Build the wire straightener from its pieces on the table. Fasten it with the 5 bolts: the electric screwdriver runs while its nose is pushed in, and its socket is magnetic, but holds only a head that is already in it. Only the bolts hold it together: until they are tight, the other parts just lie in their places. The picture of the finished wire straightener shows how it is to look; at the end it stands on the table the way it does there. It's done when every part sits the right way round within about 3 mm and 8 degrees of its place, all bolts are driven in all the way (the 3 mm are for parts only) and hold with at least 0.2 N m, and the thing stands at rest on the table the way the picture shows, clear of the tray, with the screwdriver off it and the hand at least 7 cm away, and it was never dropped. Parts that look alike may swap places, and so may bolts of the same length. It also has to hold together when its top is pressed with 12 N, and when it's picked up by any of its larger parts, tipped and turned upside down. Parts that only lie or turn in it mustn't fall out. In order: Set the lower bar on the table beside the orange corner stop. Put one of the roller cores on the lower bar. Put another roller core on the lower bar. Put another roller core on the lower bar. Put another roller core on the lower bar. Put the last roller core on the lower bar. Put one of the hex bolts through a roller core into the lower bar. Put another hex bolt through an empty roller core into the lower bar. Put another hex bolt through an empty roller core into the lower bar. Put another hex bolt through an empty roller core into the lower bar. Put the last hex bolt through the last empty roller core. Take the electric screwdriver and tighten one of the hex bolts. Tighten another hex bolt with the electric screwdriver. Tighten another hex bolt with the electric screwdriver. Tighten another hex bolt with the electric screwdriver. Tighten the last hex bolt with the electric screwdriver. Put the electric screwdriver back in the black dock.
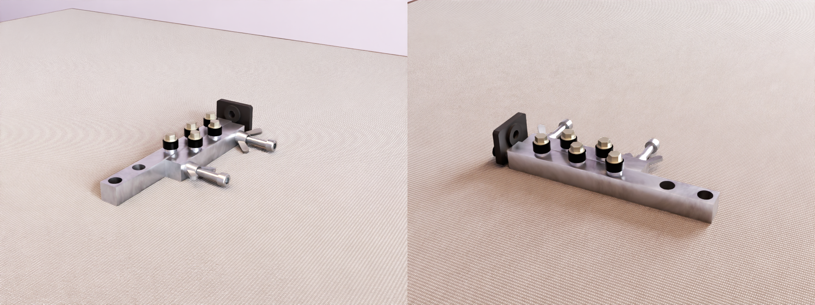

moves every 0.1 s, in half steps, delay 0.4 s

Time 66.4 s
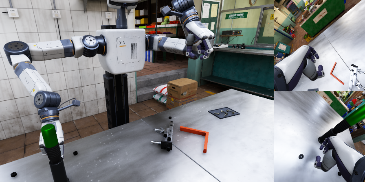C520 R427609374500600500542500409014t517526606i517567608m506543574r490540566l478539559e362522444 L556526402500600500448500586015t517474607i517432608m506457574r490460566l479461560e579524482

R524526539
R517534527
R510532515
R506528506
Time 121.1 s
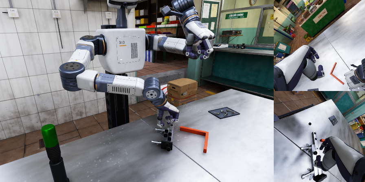C520 R532602414499598482574513566008t518531605i518564607m507544572r490540564l479539558e436539410 L556526402500600500448500586015t517474607i517432608m506457574r490460566l479461560e579523483

R487492505475452496500i499505504m500500502r499501504l500499504
R486492503475452496500m500500502r499501504
R483494502476452493500t500498501m500500502
R483496502477452492500i500499500m500500504r500499502l500500501
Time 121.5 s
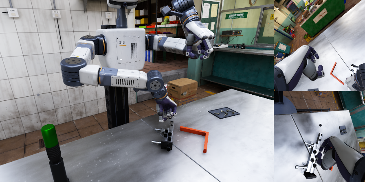C520 R530599414508593463547529584000t518537603i519559605m506544569r491540561l479540555e437535409 L556526402500600500448500586015t517474607i517432608m506457574r490460566l479461560e579523483

R483496502479452491500t500503499i500497499m500500502r500499500
R483496502481450490500t501506498i501494498m500500498r500500497l500500498
R481496499482450487500t501509496i502492496
R480498497483450486500t500506498i501495498m500500497r500500497l501500497
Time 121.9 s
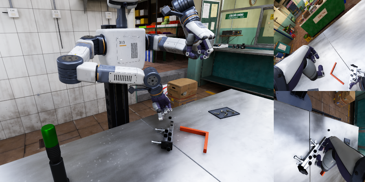C520 R528598415528584453518543588007t518531606i518562608m506543572r490541565l479539559e433533408 L556526402500600500448500586015t517474607i517432608m506457574r490460566l479461560e579523483

R480500497485450485500t500504499i500496499m500500497r500500497
R480500497487450484500t500500501i500500501m500500497l501501498 L499504507499502498500
R480500497489450483500t499495503i499504503m500501504r500500504l500500502 L501518527494510497500e537512530
R482500496490448485500i499505503m500502504l500499503e462500505 L504538548487518493500
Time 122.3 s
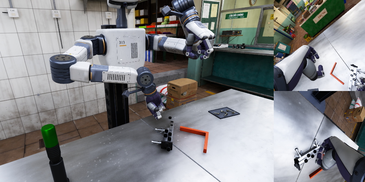C520 R525596415552574457490555583000t518539603i520555604m506543570r490541562l479539557e426533409 L556526402500600500448500586015t517474607i517432608m506457574r490460566l479461560e579523483

R483500498491448484500m500501504 L508562564483522494500
R484498495493448483500m500500502r500500502l500500502 L506578570481524495500
R479504495496448484500 L504588566482520496500
R480504493496446484500 L503588560486516499500
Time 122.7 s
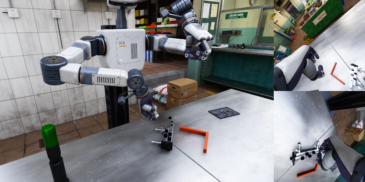C520 R521596415573563474468565569000t518537605i519558607m506544571r490540564l479539558e417534410 L556530407503600495454506589015t517474607i517432608m506457574r490460566l479461560e585527488

R482504492497446486500m500499501 L505592559490510503500
R483504494499446487500 L507592558493504504500
R484502495499446487500 L511592558496500505500
R484504495500446488500 L514592554498498505500
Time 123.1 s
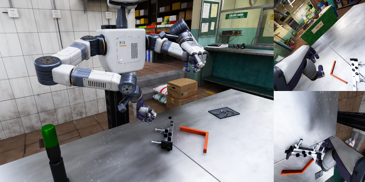C520 R517596415585553503453572551002t517535606i518559608m507544573r490540566l479539559e411535411 L558547420505598481468520593015t517474607i517432608m506457574r490460566l479461560e596544507

R484504493503446489500 L514596550503496505500
R483506494504446491500 L510600547506492503500
R484506495502444492500 L506602545511490503500
R482504496502446492500 L504600544515492503500
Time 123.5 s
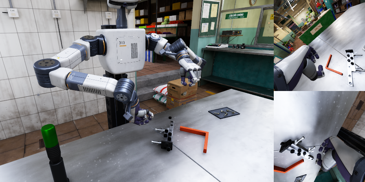C520 R513596415582546536444577530001t517535606i518559608m507543574r490540566l479539559e411538412 L559566432501597477469522592015t517474607i517432608m506457574r490460566l479461560e600557527

R482502496503446494500 L504600544517492502500
R483504498503446496500e546494493 L504596544518492499500
R482506501502448499500 L502592540521492500500
R482508501500456500500 L501582536519494501500
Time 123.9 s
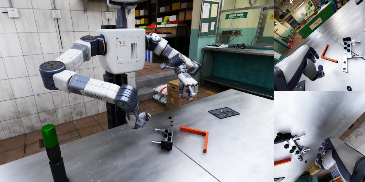C520 R509597415563540566441580509001t517535606i518559608m507543574r490540566l479539559e418540411 L561588442500599484463515592015t517474607i517432608m506457574r490460566l479461560e598564540

R479508500500468500500 L501562527512498500500
R482504501500482500500 L500540516504500500500
R489502501 L499518507
L501504502
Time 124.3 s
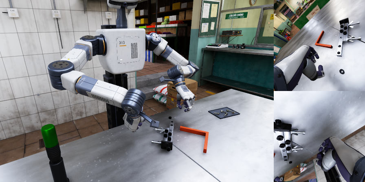C520 R504598416536537586443581488001t517535606i518559608m507543574r490540566l479539559e427539410 L562608451500600498458502591015t517474607i517432608m506457574r490460566l479461560e596569546

hold
R500500500
L500500500
hold
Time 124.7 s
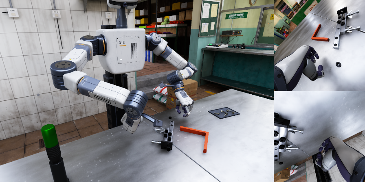C520 R501599416529537588444581484001t517535606i518559608m507543574r490540566l479539559e427539410 L562613454500600500458500591015t517474607i517432608m506457574r490460566l479461560e595570548

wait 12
L496500500
L477500504
L460500506
L451500506e487516480
L450502505
L455508502
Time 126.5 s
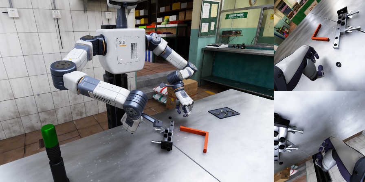C520 R501599416529537588444581484001t517535606i518559608m507543574r490540566l479539559e427539410 L561613454500600500458500591015t517474607i517432608m506457574r490460566l479461560e594571547

L458514503
L474520503
L489522501
L498514501
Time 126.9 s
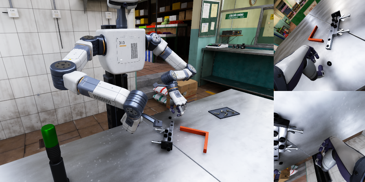C520 R501599416529537588444581484001t517535606i518559608m507543574r490540566l479539559e427539410 L551613455500600500458500591015t517474607i517432608m506457574r490460566l479461560e591575543

hold
hold
hold
hold
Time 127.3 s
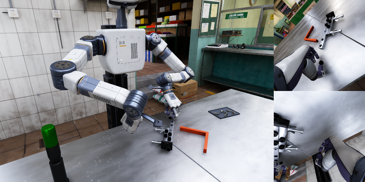C520 R501599416529537588444581484001t517535606i518559608m507543574r490540566l479539559e427539410 L546617455500600500458500591015t517474607i517432608m506457574r490460566l479461560e588577543

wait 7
L498502501
L498506501
L498506501
L500506500
L500504500
L500504500
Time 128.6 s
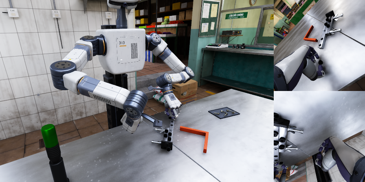C520 R501599416529537588444581484001t517535606i518559608m507543574r490540566l479539559e427539410 L546618455500600500458500591015t517474607i517432608m506457574r490460566l479461560e588577543

L498506501
L498506501
L500500500
hold
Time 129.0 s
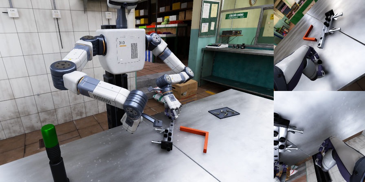C520 R501599416529537588444581484001t517535606i518559608m507543574r490540566l479539559e427539410 L546619455500600500458500591015t517474607i517432608m506457574r490460566l479461560e588578544

L500500500
hold
hold
hold
Lt501496500i501504500
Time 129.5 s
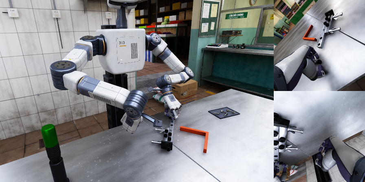C520 R501599416529537588444581484001t517535606i518559608m507543574r490540566l479539559e427539410 L546619455500600500458500591015t517474607i517432608m506457574r490460566l479461560e588578544

L498500501t500498499i500502499
Lt500497499i500503499m500500497r500500497l500500497
Lt500498499i500502499
Lm500500497r500500497
Lt500498500i500502500m500500497r500500497l500499498
Lm500500497r500499498l500499498
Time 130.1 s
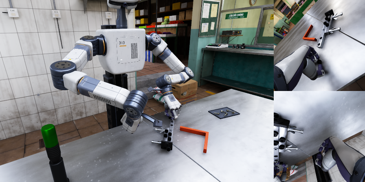C520 R501599416529537588444581484001t517535606i518559608m507543574r490540566l479539559e427539410 L546619456500600500458500591011t517471606i518435607m506457573r490460565l479461559e588578544

Lt500498500i500502500m500500497r500499498l500499498
hold
Lt500498499i500502499r500499499
Lr500499499
Lm500499499
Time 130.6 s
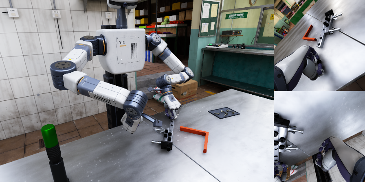C520 R501599416529537588444581484001t517535606i518559608m507543574r490540566l479539559e427539410 L546619456500600500458500591006t517468606i518438607m506457568r490459561l479460555e588578544

Lt501498500i500502500
hold
hold
Li500503499
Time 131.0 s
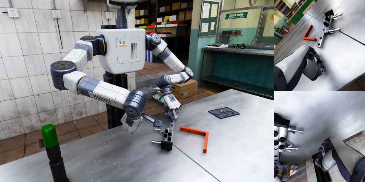C520 R501599416529537588444581484001t517535606i518559608m507543574r490540566l479539559e427539410 L546619456500600500458500591005t517467605i518439607m506456567r490458560l479459554e588578544

Lt500498499
hold
Lt500497499
hold
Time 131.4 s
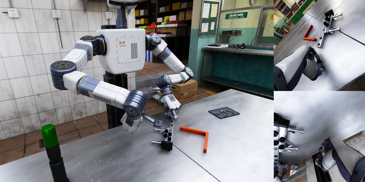C520 R501599416529537588444581484001t517535606i518559608m507543574r490540566l479539559e427539410 L546619456500600500458500591005t518467606i518439607m506456566r490458559l479459554e588578544

hold
hold
hold
hold
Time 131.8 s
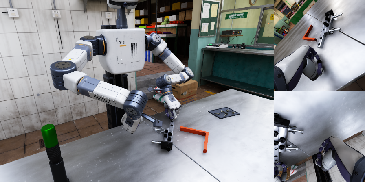C520 R501599416529537588444581484001t517535606i518559608m507543574r490540566l479539559e427539410 L546619456500600500458500591005t518467606i518439607m506456566r490458559l479459554e588578544

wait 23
Rt500499500
R508492498500508500500 L498482501
R518482495500518500500t500498501i499502500 L497458499
R522478495502532499500 L498430496497498504500
R524478494503544501500t500498500i500502500 L498412492496496509500
R525478495506550499500t500497500i500502500 L498406488492492518500
R525478495510552497500t500498500 L498406480488490525500e513482482
R527480494512550493500t500496500i499504500 L498412471483486532500
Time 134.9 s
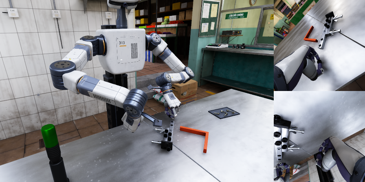C520 R504596415537537585443581489003t517534606i518560608m507543574r490540566l479539559e425539410 L545613455500600499458501591005t518467606i518439607m506456566r490458559l479459554e589577542

R527480494517548489500t500498500i499502500 L500422463480484538500
R529480495521542479500t500496500i499504499 L499438453475484541500
R533480493523536471500t500497500i500503500 L497454445474482540500
R536482491520524462500 L495468441472482541500
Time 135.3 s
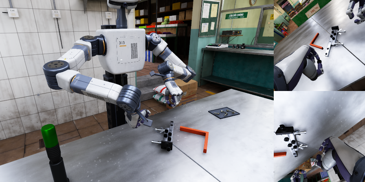C520 R510591414566533568445582514007t517531607i518562608m507543574r490540566l479539559e418539411 L544593452486599491452501588005t518467606i518439607m506456566r490458559l479459554e591574538

R537488489513510454500i500501500 L493480442471482539500
R536490491504498450500 L492490440470482537500e463536507
R535490492497490449500 L491496439467482536500
R534490491489484451500 L490504432466480537500
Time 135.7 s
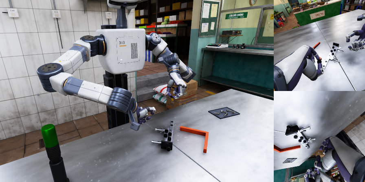C520 R518586412586511549466585541013t517527606i517567608m507543574r490540566l479539559e412545414 L543580441460587471441500581005t518467606i518439607m506456566r490458559l479459554e587577538

R533492489484478454500 L487510427466480534500
R531492490480476461500 L486514425466482530500
R529490491479476466500 L486520425469484526500
R526488493482482476500 L489520438478488519500
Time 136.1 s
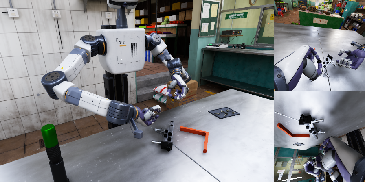C520 R525583410583479552497591542014t517527606i517567608m507543574r490540566l479539559e417555417 L540577426444564448432499573005t517467606i518439607m506456566r490458559l479459554e577586538

R520488496488488486500 L489516456487494509500
R512492498492494493500 L493508474i501503499
R506496499 L495504491498498501500
R502500499500500500500
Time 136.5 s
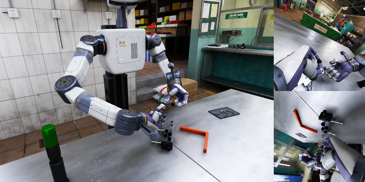C520 R531580408565467569517594530014t517527606i517567608m507543574r490540566l479539559e431557417 L538579410440538430424498565005t517467606i518439607m506456566r490458559l479459554e561594535

R500500500 Lt499498499i500503499
hold
hold
hold
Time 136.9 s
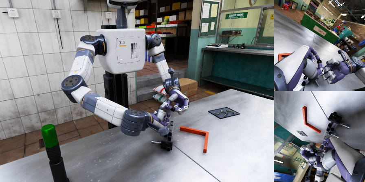C520 R533579408560467573520595526014t517527606i517567608m507543574r490540566l479539559e434556416 L536580405440533427423499563004t517467606i519439607m506456566r490458559l479459554e558595533

Lt501497499
hold
hold
hold
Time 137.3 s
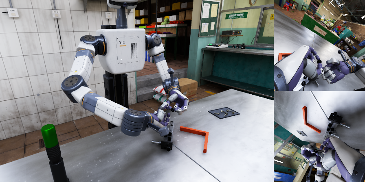C520 R533579408560467573520594526014t517527606i517567608m507543574r490540566l479539559e434556416 L536580405440533427422499563005t517467606i518440608m506456566r490458559l479459554e558595533

hold
hold
hold
hold
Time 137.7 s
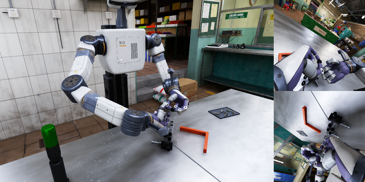C520 R533579408560467573520594526014t517527606i517567608m507543574r490540566l479539559e434556416 L536580406440533427422499563005t517467606i518440608m506456566r490458559l479459554e558595533

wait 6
R506500499
R518500499
R525500500
R523498504 L502500499
R515496506
R509496509
R505496509
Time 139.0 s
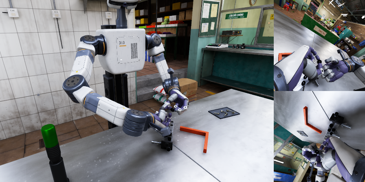C520 R536579408560467573520594526014t517527606i517567608m507543574r490540566l479539559e437556416 L536580405440533427422499563005t517467606i518440608m506456566r490458559l479459554e558595533

hold
R501500502
hold
Rt500501500i500499500
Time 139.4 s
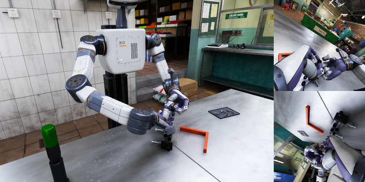C520 R539578409560467573520594526014t517527606i517567608m507543574r490540566l479539559e438556417 L536580405440533427422499563005t517467606i518440608m506456566r490458559l479459554e558595533

Rt500503499i500497499m500500498r500500498l500500498
Rm500500497r500500497l500500497
Rt500503499m500500497r500500497
Ri500498500m500500497r500500497l501500497
Rm500500497r500500497l501501498
Rt500501500m500500497l500501498
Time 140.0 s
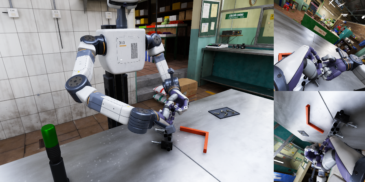C520 R539578409560467573520594526011t517529606i518565607m507543572r490540565l479539558e438556417 L536580405440533427422499563005t517467606i518440608m506456566r490458559l479459554e558595533

Rt500502500i500498500r500501498
Rm500501498
Rt500502500i500498500r500501499
hold
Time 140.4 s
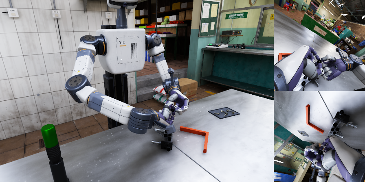C520 R539578409560467573520594526007t517531605i518563607m507543568r490540561l479540555e438556417 L536580405440533427422499563005t517467606i518440608m506456566r490458559l479459554e558595533

Rt500502500i500498500
Ri500498499
hold
Rt501502499
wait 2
Ri500498500
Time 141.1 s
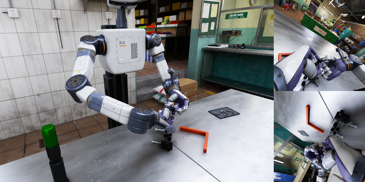C520 R539578409560467573520594526005t517533606i518561607m507544567r490541560l479540554e438556417 L536580405440533427422499563005t517467606i518440608m506456566r490458559l479459554e558595533

hold
hold
Rt500502500i501497499
hold
